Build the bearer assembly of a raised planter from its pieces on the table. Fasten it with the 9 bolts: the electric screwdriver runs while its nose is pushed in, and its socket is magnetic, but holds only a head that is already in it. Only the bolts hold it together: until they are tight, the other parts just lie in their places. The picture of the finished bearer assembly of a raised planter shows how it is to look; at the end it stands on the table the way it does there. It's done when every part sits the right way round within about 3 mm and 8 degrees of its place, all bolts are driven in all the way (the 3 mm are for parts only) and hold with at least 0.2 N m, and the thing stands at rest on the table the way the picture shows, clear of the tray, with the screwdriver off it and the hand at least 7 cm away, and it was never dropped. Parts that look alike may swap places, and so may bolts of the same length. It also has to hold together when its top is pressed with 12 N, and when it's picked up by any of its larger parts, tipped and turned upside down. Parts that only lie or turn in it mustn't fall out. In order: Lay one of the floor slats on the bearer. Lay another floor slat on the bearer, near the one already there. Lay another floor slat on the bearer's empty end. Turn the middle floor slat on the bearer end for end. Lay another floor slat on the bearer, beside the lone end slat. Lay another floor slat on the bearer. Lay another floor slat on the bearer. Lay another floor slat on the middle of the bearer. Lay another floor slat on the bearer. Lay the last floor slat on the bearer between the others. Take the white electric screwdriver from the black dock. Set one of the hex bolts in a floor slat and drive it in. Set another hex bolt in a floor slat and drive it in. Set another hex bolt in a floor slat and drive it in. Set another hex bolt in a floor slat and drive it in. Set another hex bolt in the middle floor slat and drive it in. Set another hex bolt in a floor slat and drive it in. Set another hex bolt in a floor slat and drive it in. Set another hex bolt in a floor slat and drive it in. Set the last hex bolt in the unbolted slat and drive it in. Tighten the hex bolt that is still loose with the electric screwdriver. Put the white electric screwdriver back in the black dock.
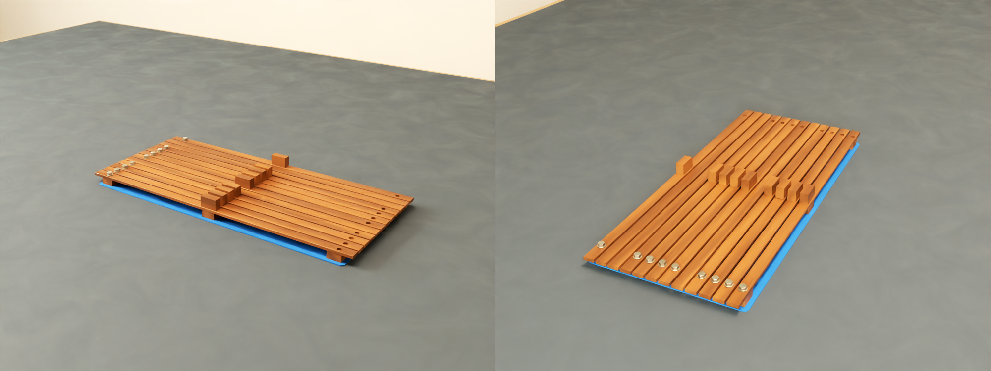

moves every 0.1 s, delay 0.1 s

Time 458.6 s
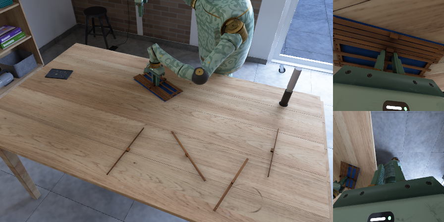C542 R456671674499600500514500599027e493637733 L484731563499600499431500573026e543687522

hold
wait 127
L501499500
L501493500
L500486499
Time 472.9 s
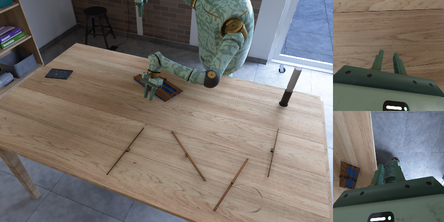C542 R456671674499600500514500599027e493637733 L473722510476591466419501559027e556682510

L492498448493495505500
L491498448493495505500
L491498448494495504505
L491498449495495504500
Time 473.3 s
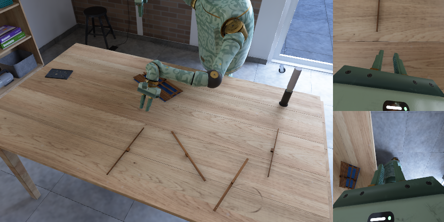C542 R456671674499600500514500599027e493637733 L470722488474586456415501553027e556681508

L491498450496495503500
L491498451497495502497
L492501458497495502500
L494505466497496502500
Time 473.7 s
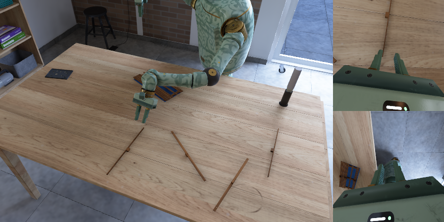C542 R456671674499600500514500599027e493637733 L467721469475583451412501547029e551677510

L497509480
L499511492
L500509499
L500504500
